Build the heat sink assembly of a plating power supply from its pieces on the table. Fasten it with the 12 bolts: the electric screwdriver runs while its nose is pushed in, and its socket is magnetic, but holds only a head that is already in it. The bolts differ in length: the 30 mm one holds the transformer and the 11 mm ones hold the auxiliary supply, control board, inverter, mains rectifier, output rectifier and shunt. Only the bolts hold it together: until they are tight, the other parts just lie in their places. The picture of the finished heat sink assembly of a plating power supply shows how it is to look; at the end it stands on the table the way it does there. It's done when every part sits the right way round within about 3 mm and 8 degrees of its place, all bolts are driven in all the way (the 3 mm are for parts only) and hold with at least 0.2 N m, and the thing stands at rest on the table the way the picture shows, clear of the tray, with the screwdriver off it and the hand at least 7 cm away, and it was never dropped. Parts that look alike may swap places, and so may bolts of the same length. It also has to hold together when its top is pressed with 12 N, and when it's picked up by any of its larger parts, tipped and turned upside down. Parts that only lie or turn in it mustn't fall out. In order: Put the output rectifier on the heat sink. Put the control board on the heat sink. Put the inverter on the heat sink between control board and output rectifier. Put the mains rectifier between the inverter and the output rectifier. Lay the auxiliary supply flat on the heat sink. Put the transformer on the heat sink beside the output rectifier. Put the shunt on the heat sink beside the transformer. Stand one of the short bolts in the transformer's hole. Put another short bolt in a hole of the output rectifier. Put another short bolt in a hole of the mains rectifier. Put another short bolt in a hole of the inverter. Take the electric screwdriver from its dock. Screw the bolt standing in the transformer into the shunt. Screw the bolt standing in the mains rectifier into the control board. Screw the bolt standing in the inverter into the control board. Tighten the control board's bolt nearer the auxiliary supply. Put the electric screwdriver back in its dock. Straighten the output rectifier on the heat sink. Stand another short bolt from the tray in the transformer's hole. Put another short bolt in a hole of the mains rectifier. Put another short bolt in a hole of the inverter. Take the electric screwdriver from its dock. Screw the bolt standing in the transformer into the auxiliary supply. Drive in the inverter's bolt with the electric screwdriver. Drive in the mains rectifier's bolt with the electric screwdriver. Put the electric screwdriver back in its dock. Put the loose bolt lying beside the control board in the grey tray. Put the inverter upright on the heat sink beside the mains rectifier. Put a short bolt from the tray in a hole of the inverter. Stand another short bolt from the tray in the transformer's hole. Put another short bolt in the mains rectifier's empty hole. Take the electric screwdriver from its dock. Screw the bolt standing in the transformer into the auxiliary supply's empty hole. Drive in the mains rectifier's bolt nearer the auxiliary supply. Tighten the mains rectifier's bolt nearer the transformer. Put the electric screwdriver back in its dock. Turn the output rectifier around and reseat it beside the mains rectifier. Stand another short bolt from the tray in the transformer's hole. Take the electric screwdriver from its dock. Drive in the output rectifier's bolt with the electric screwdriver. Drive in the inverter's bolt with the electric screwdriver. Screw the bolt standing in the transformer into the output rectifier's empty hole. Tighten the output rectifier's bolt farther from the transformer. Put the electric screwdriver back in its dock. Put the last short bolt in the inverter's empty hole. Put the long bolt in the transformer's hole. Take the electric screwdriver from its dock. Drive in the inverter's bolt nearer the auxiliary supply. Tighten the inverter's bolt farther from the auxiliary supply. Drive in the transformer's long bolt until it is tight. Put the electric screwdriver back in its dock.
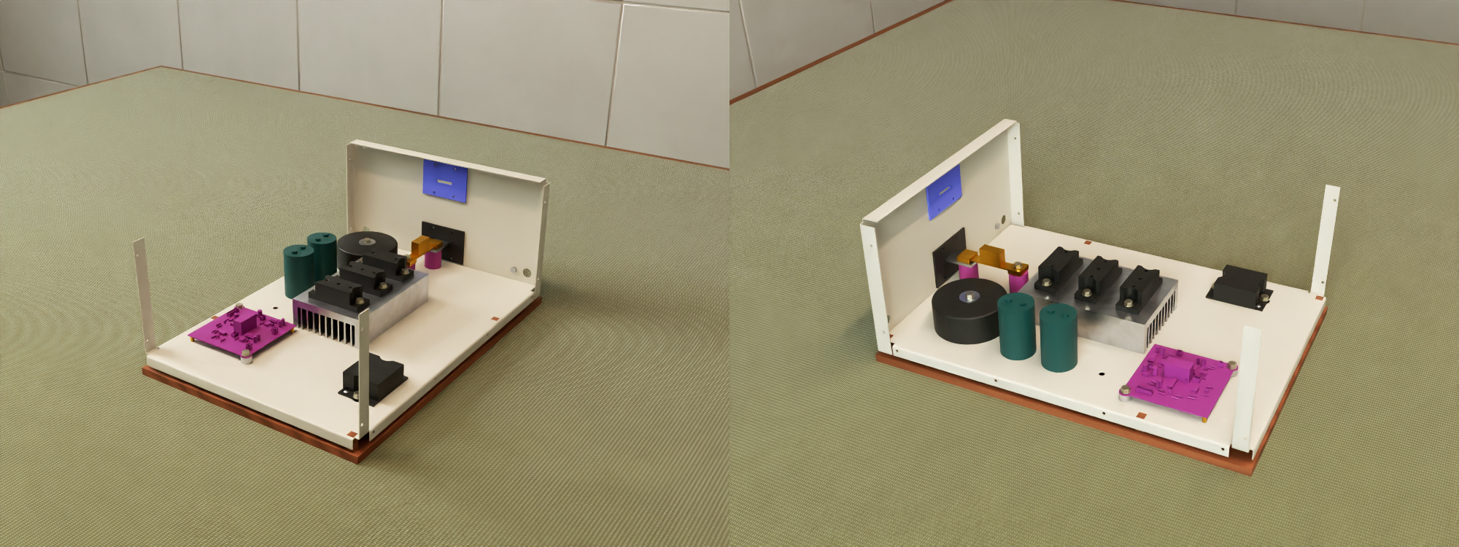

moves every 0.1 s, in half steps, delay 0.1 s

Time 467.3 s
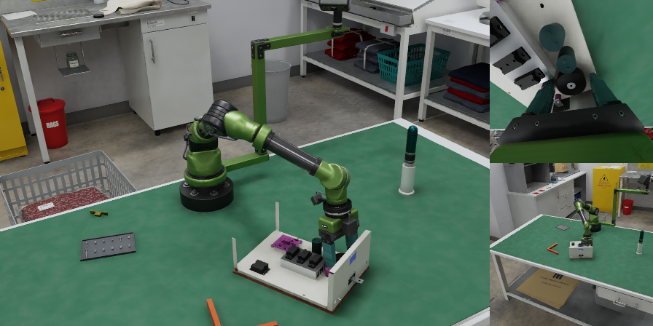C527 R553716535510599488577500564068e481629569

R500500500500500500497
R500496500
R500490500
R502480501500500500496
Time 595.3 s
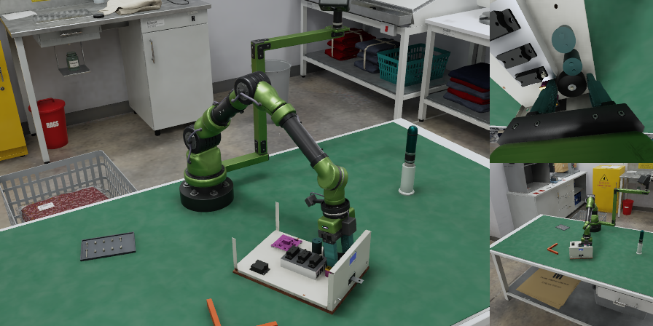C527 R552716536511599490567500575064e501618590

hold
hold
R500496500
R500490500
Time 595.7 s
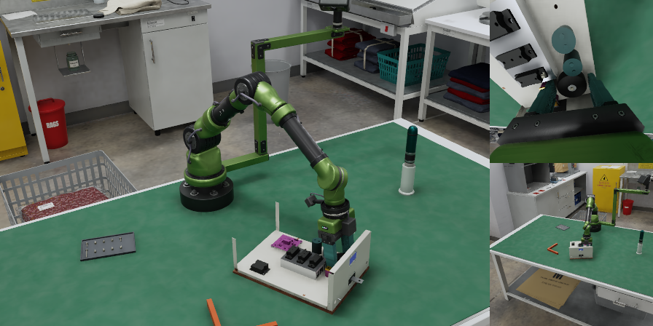C527 R552716536511599490567500575062e501618590

R500482500
R500472500
R500470500
R501476498
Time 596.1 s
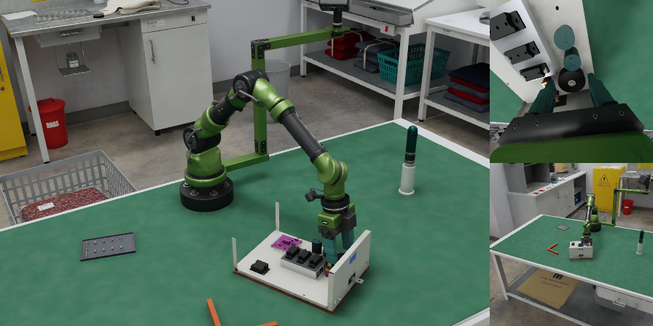C527 R552711536511599490566500575062e500617591

R500484500
hold
hold
hold
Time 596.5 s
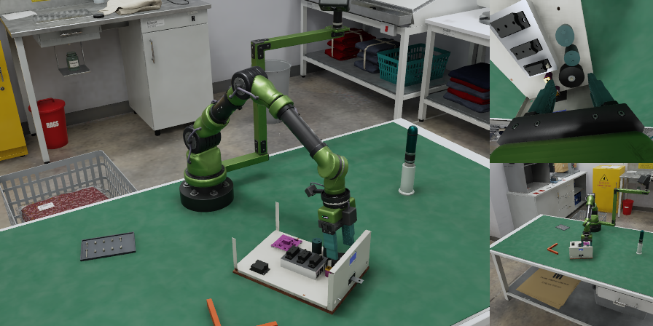C527 R552708536511599490567500575062e500615592

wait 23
R491496502501500502500
R480490504503502503495
R458484508509504505500
R438476513514506508495
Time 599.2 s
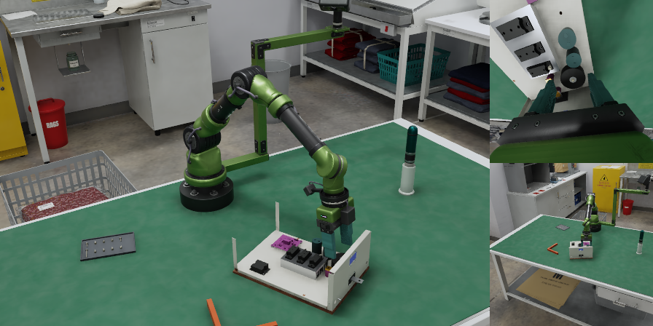C527 R550708536509599491567500574062e499615592

R418470515517508512500
R406466515519510512495
R401468518521510513500
R400470520523510513495
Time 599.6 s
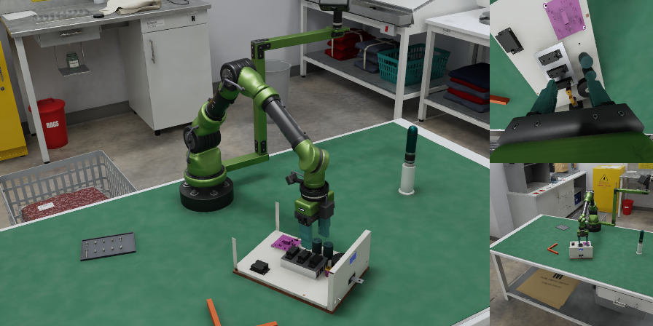C527 R534702539503600502571497570057e491609593

R400472520523510513500
R400476520523510513500
R397480521523510515495
R397484521523510515500
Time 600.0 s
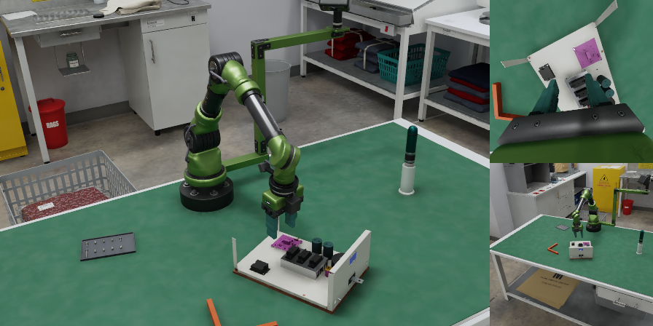C527 R513696543495598519577492564052e484606594

R398488519523512513495
R399492518523512513500
R397494517523510513495
R397496517523508513500
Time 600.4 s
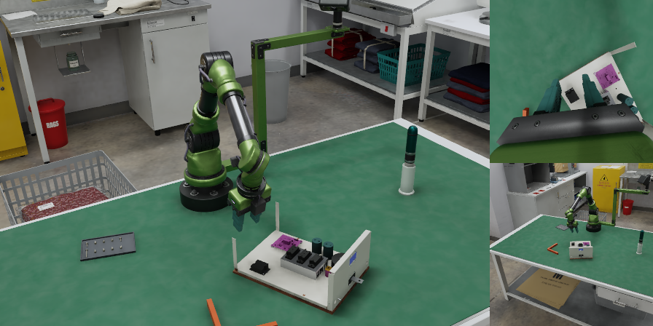C527 R491693548488593535583490555042e478604594

R395498514519508512495
R397498511517508512500
R397496509517508512495
R398498507516508511500
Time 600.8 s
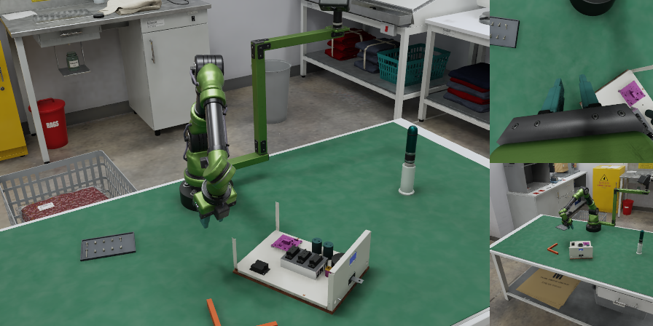C527 R469692551483585549587489549032e473606590

R400502507517508512497
R400508512519508512500
R404514519523510513500
R407518524525512516500
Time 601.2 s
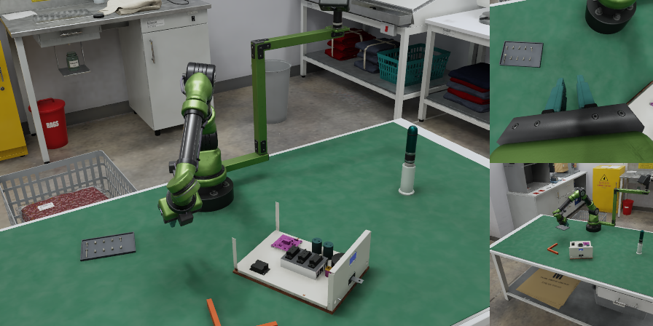C527 R447692553480576561590490542024e469609584

R410526529525512516500
R414534535525512514500
R417540533523510513500
R419544528521510513500
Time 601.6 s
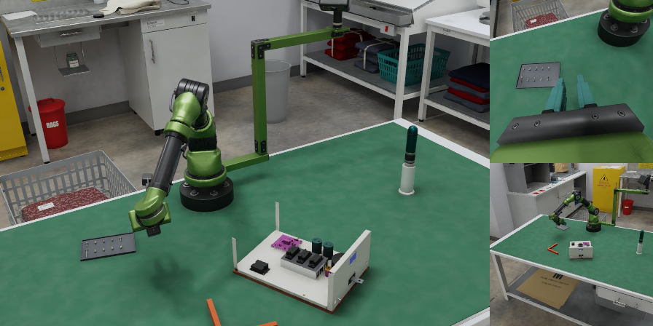C527 R428698559479561576595493531024e463618574

R422546523519508512500
R428550518517508512500
R446550513514506510500
R466548511508504507500
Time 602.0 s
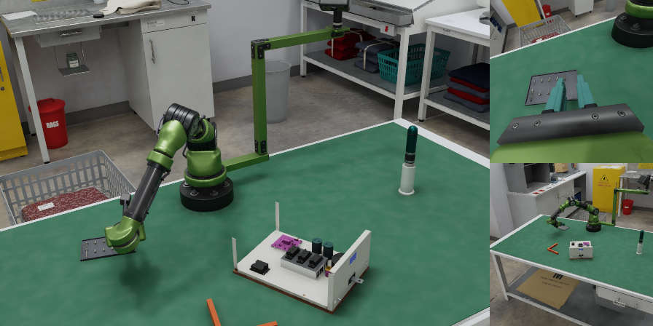C527 R411708564480547586597498524024e456632565

R484536506
R496524501502500501500
R501512498
R500506500
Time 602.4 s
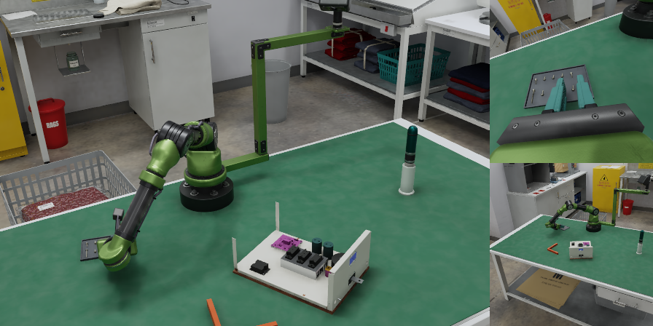C527 R406716566480542588598499522024e453640561

hold
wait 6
R500500500500500500495
hold
hold
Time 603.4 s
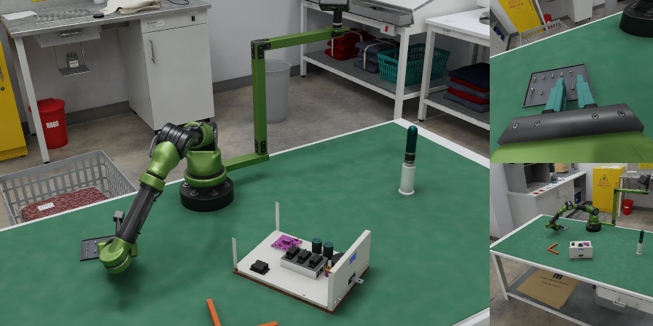C527 R406716566480542588598499522024e453640561

hold
hold
R500500500500500500495
hold
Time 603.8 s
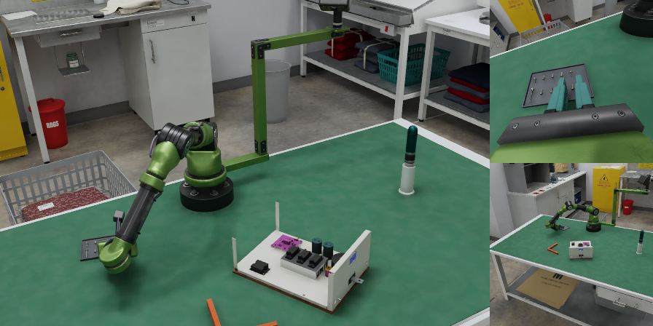C527 R406716566480542588598499522014e453640561

R500500500500500500496
hold
hold
R499502502
R499506504498502499500
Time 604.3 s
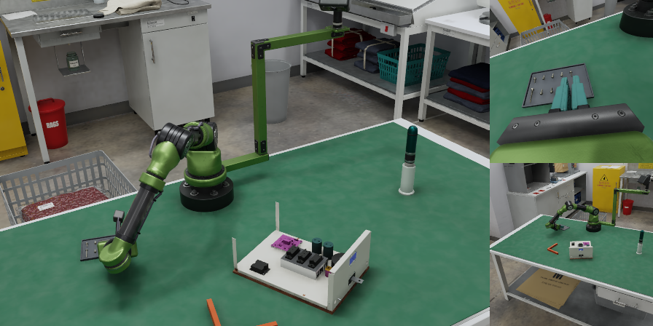C527 R406716566480542588598499522009e453640561

R498512506498504499500
R498514506499506502500
R499512504499504502500
hold
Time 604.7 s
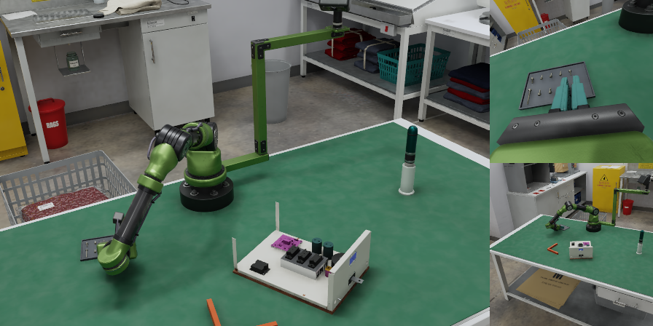C527 R406719567483543589598500519009e451641560

hold
hold
hold
R500500500500500500497
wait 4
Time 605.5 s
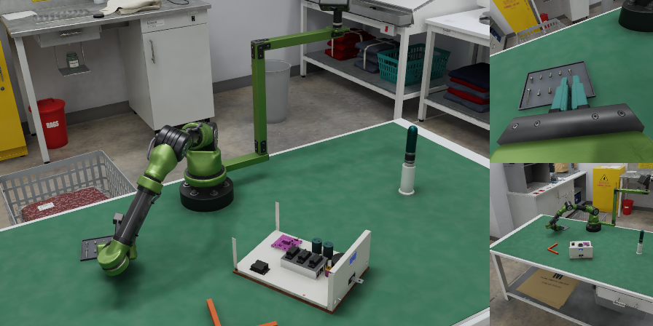C527 R406719567483543589598500519006e451642560

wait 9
R500498500500500500506
R500494500
R498490499
R500484500
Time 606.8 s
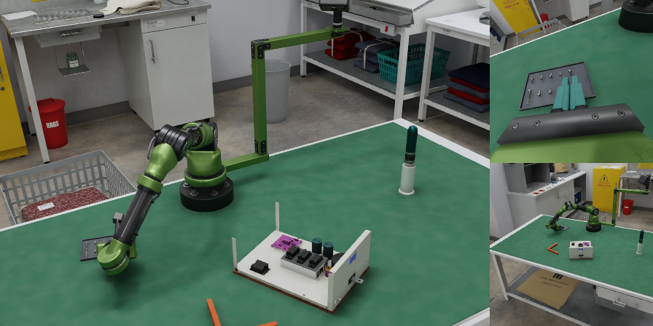C527 R406718567483543589598500519005e451641560

R504480499498500499500
R516476496494502500500
R529472494491506502500
R548464485484508504500
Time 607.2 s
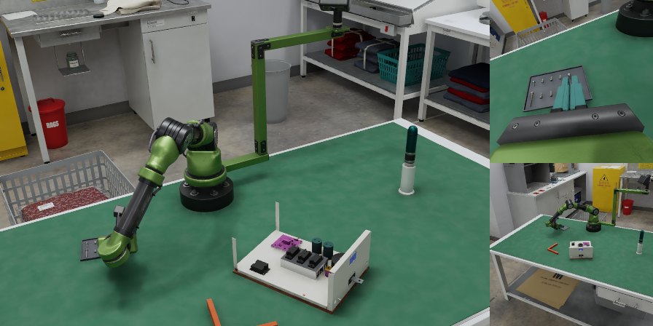C527 R408714566484546587598501518005e452637562

R565458480477510506500
R576456475473512506500
R580458470471514506500
R581466468469514505500
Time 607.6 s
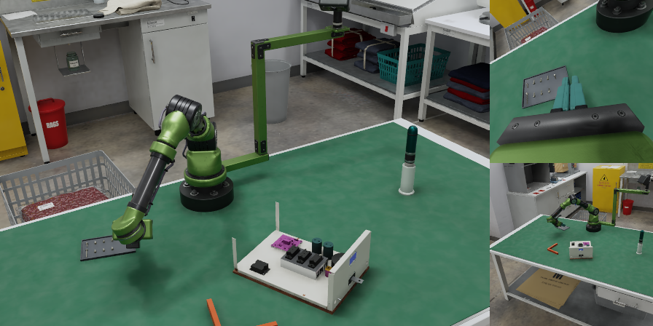C527 R422705562488560579599508510005e459625569

R581474468469514505500
R583480468469514507500
R585484469469514507500
R587488476469514507500
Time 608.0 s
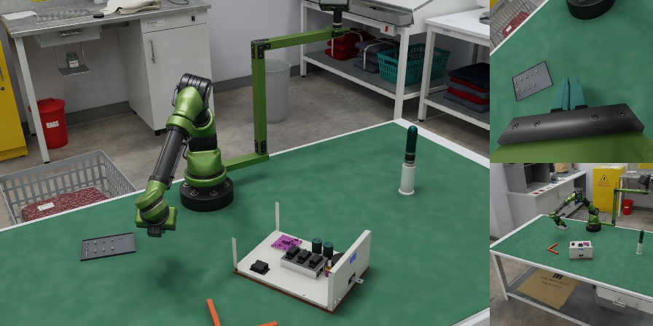C527 R440700555491576564599514497005e465614578

R587494482469514505500
R588498487469514505500
R588500491469514505500
R591500496471512506500
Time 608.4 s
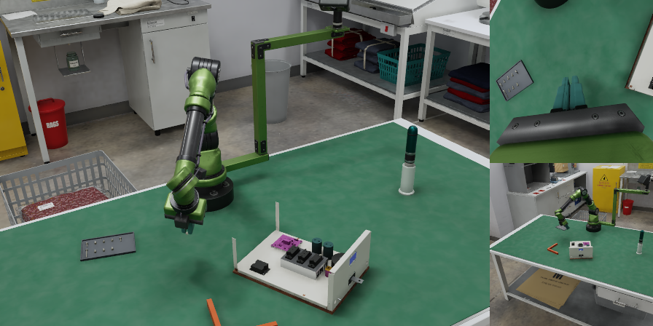C527 R459698551493589546597516484005e472607588

R594502501473512506500
R597504504475512505500
R598506507476512503500
R596506502474512505500
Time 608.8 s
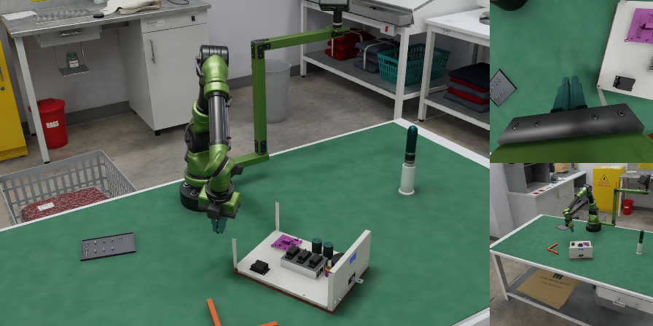C527 R479699552492596528595516472005e477602598

R595506495473512506500
R596506487471512506500
R598508481469514505500
R596508481467514507500
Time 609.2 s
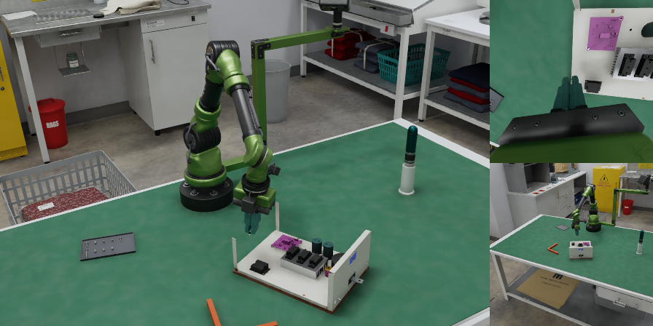C527 R500701550489599509591513461005e483600605

R593508482467514507500
R593506482467514507500
R591506481469514505500
R583508481471512506500
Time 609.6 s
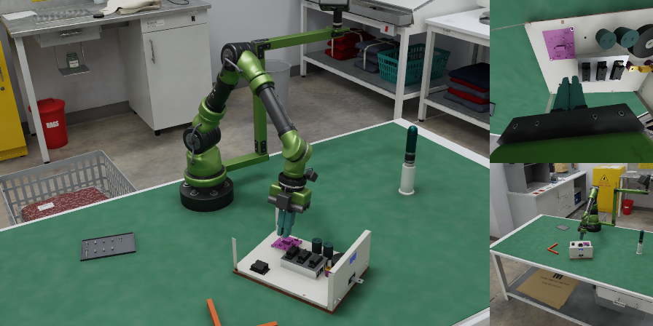C527 R520702546484598486586507449005e493603608

R572512484475510505500
R549520490482508503500
R529528494489506501500
R511524497
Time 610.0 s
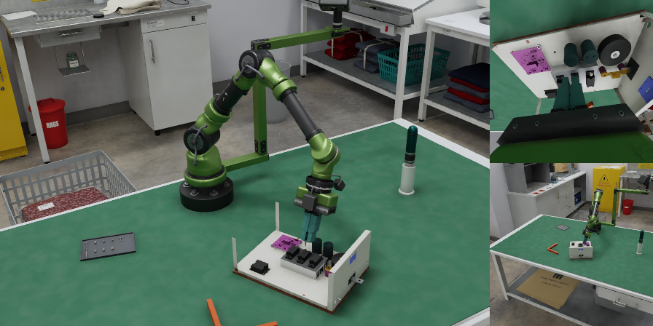C527 R533706544479594473582502443005e505609610

R502516499498500499500
R500508500
hold
hold
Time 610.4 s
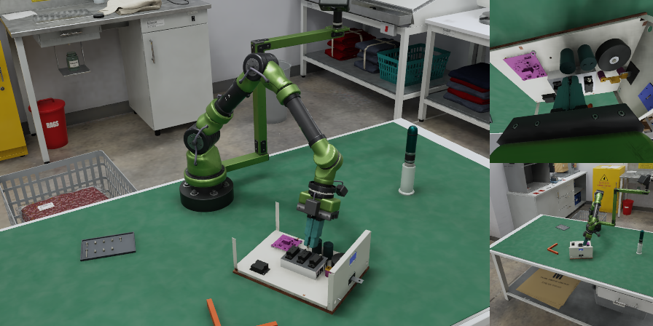C527 R534709543479593471582501442005e507611610

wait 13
R500502500
R500504500
R502504501
hold
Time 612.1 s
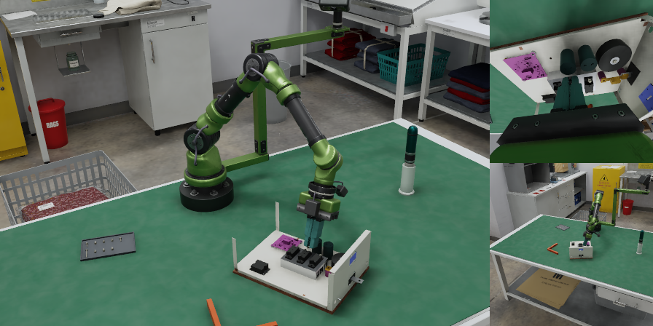C527 R534709543479593471582501442005e507611610

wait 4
R500502500
hold
hold
R500502500
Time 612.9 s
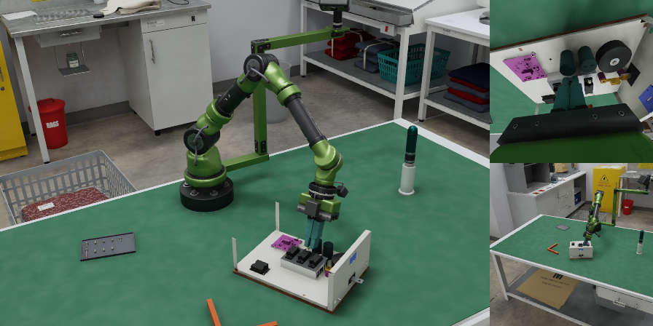C527 R535710543479593471582501442005e508611610

R500504500
hold
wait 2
R500502500
hold
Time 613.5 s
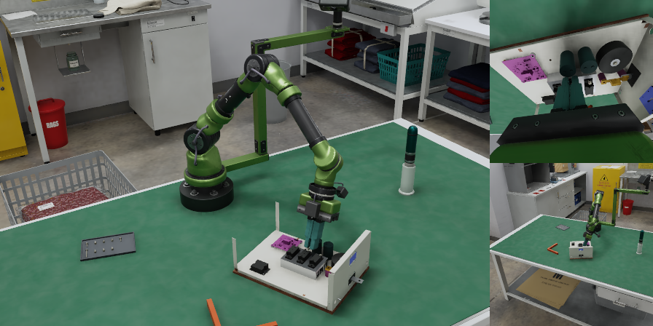C527 R535710543479593471582501442005e508612609

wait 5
R500502500
hold
hold
hold
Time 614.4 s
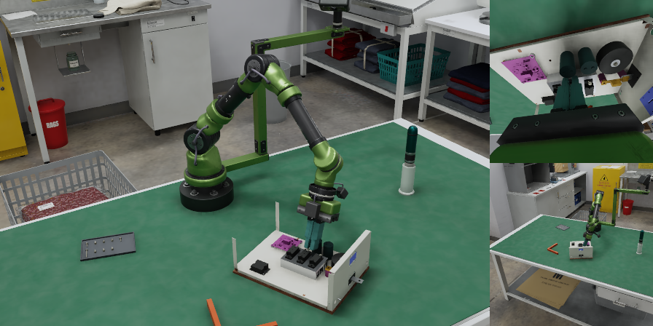C527 R535711543479593471582501442005e508612609

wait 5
Re507502506
R500502500
hold
R500502500
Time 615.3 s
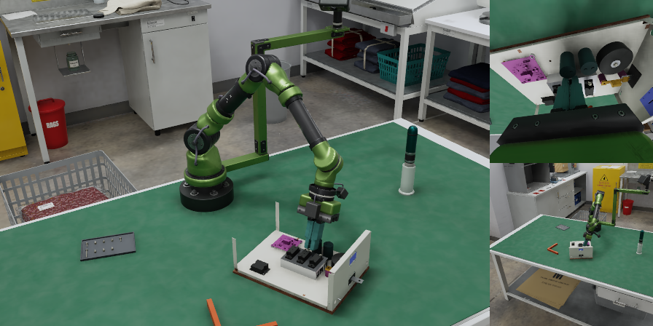C527 R535711543479593471582501442005e509612610

hold
R500502500
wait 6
R500500500500500500509
hold
hold
R500498500
hold
hold
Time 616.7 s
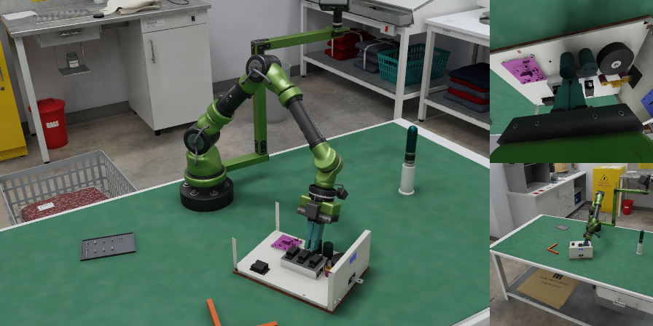C527 R535711543479593471582501442006e509612610

R502500501500500500509
hold
R501502502
hold
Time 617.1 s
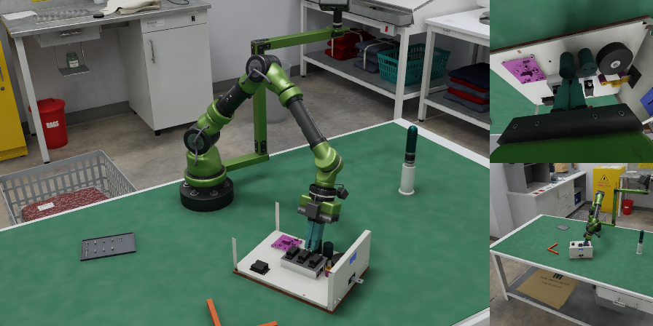C527 R535711543479593471582501442006e509612610

hold
R499500502
hold
hold
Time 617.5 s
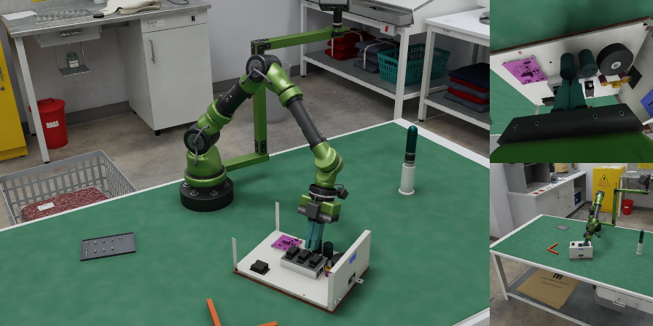C527 R535711544479593471582501442005e509612610

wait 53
R500500500500500500514
R500500500500500500509
hold
hold
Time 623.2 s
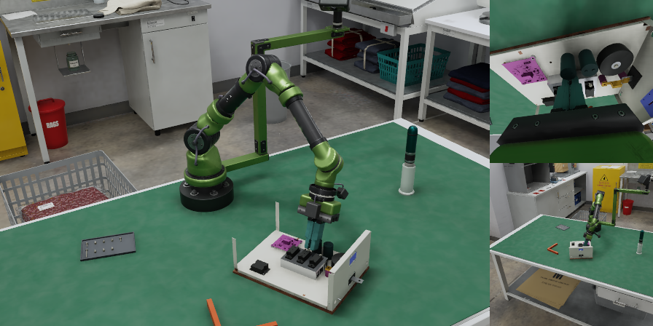C527 R535711544479593471582501442005e509612610

hold
hold
R500496500
R500492500
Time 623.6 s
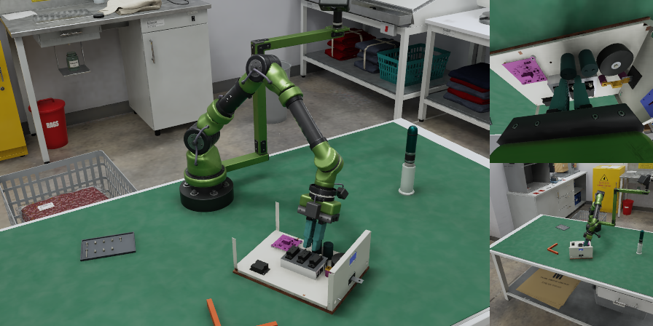C527 R535711544479593471582501442014e509612610

R500484500
R498478499
R494476500502498501500
R480482504506496500500
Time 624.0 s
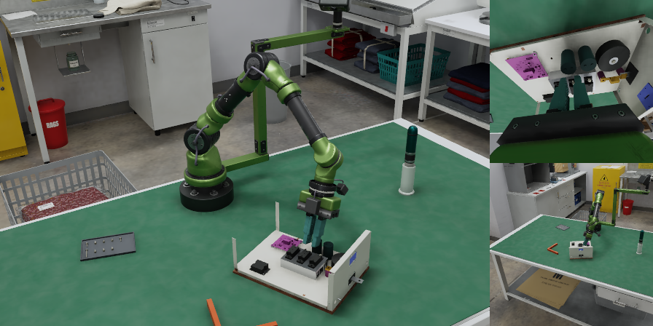C527 R535708544479594471582501442014e508611611

R462488507513494498500
R438492511522490496500
R421496514528486496505
R412494515530486497500
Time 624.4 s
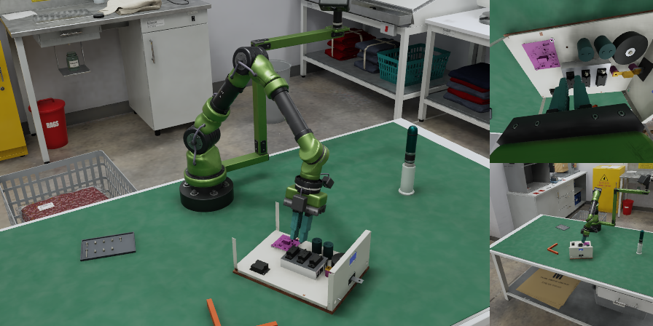C527 R525705546482597482585506448014e501606610

R408492514533484495500
R404492515533484495500
R403494517532484497500
R404494515532484497500
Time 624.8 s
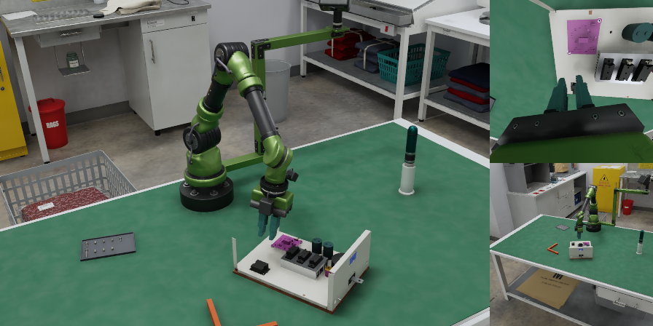C527 R504703549487599503591513460019e488602605

R404492513531484495500
R403494509528486496500
R403496504528486498505
R400498499528486498500
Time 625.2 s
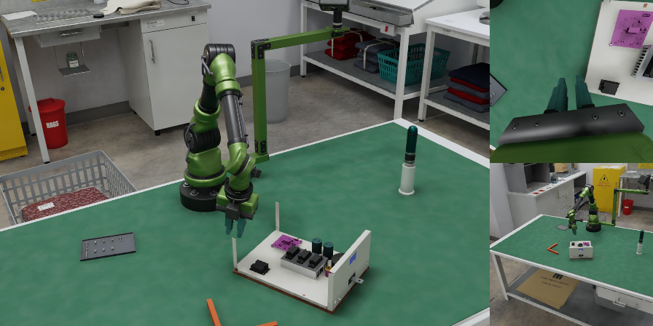C527 R484702551488597523595518474019e480601601

R401498497526486497500
R401498497526486497500
R402498500528486496500
R409500504530486497500
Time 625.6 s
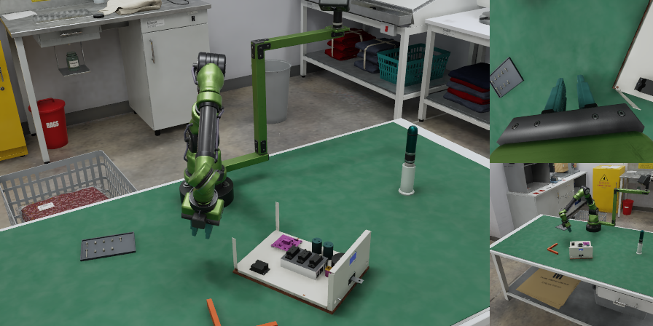C527 R462701551488591540597519487024e475605592

R416502510530484497500
R417502519530484497500
R416504523531484495500
R417506527533484495500
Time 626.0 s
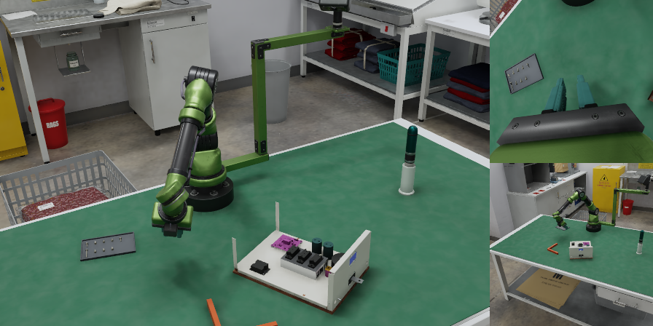C527 R444702554485580558599517502024e470611582

R416510529532484497500
R414512528530484497500
R412516528530484497500
R408520527531482495500
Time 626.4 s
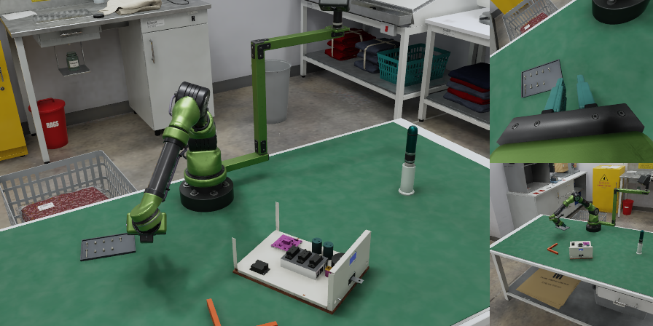C527 R425704560480565573598511517024e464618574

R410526523531484495500
R412532515528484496500
R424536510523486499500
R446538507517490499500
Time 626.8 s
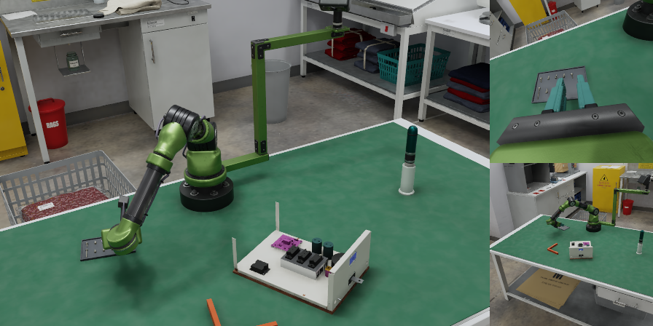C527 R406710564473548583595502530024e457630565

R468534503511494499500
R487526502
R498516501
hold
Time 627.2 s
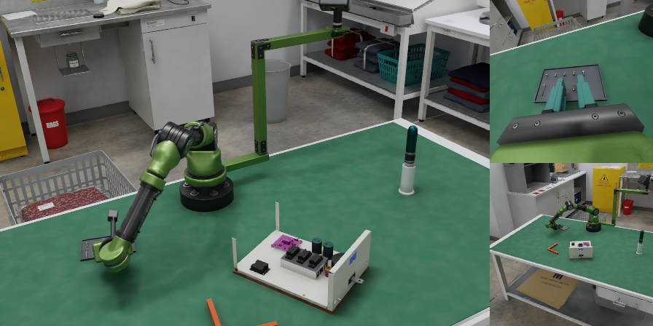C527 R400716565470542585594499533024e453640561

hold
R501500498
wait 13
R500500500500500500495
hold
hold
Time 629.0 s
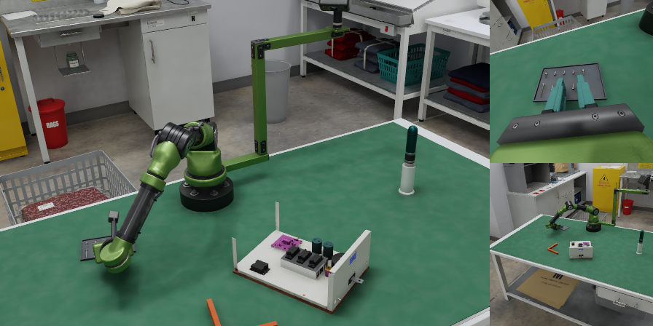C527 R400717565470543585594500533024e453640561

R500500500500500500495
hold
R500500500500500500495
hold
